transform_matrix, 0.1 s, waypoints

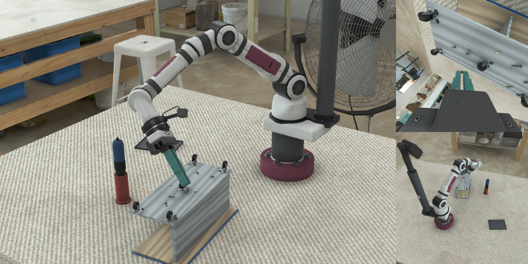R 486 -18 173, 14 68 -72, -88 -24 -41, 6. Camera 1475 824 887, -71 -57 -41, -61 79 -3
matrix: 0.454 -0.880 0.143 0.486 -0.688 -0.244 0.683 -0.018 -0.566 -0.408 -0.716 0.173; gripper: 0.006

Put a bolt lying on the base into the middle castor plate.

matrix: 0.655 -0.747 0.115 0.471 -0.662 -0.495 0.563 -0.020 -0.364 -0.445 -0.818 0.177; gripper: 0.004
